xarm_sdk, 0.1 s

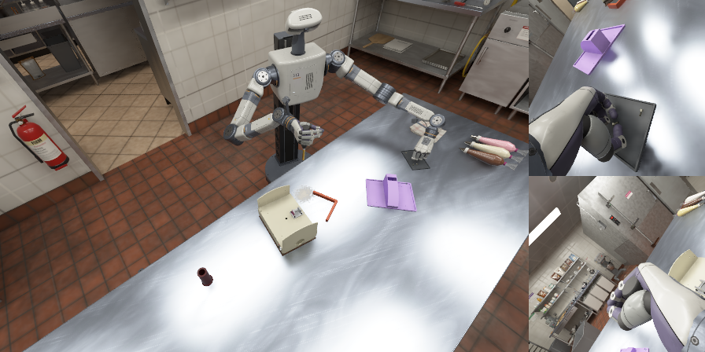R 619 -150 381, 61 79 2, 79 -61 4, 0, tips 15 30 122, 20 38 120, 5 36 119, -10 39 74, -22 37 72. L 623 473 -1, 0 -1 -100, -54 84 -1, 3, tips 17 -33 106, 18 -60 107, 7 -43 74, -10 -40 66, -21 -39 59. Base. Camera 1346 -598 1075, -64 17 -75, 32 94 -7
right.set_servo_cartesian([619.1, -150.1, 380.9, 62.3, -87.3, 170.3])
right.set_gripper_position(0)
right.move_thumb(14.7, 30.3, 122.4)
right.move_index(20.3, 38.0, 120.4)
right.move_middle(4.6, 36.0, 119.3)
right.move_ring(-9.9, 38.7, 73.5)
right.move_little(-22.0, 37.5, 71.8)
left.set_servo_cartesian([623.2, 473.0, -1.5, -179.6, -0.2, -147.3])
left.set_gripper_position(30)
left.move_thumb(17.4, -33.3, 106.4)
left.move_index(18.3, -60.1, 107.5)
left.move_middle(6.7, -43.3, 74.3)
left.move_ring(-9.7, -40.4, 65.9)
left.move_little(-21.3, -38.7, 59.5)
base.move(0.0, 0.0, 0.0)

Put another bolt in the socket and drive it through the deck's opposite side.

right.set_servo_cartesian([619.2, -149.7, 381.4, 69.7, -87.5, 162.9])
right.move_thumb(17.9, 46.3, 117.5)
right.move_index(14.9, 24.9, 111.2)
right.move_middle(4.0, 32.9, 117.0)
right.move_ring(-10.1, 39.9, 65.7)
right.move_little(-21.5, 39.5, 59.3)
left.set_servo_cartesian([622.7, 472.9, -3.3, -179.8, -0.3, -147.4])
left.set_gripper_position(0)
left.move_thumb(17.4, -38.3, 106.4)
left.move_index(18.3, -56.1, 108.5)
left.move_middle(6.5, -42.8, 74.0)
left.move_ring(-9.7, -40.6, 65.9)
left.move_little(-21.3, -39.5, 59.0)
base.move(0.1, -0.2, 0.0)
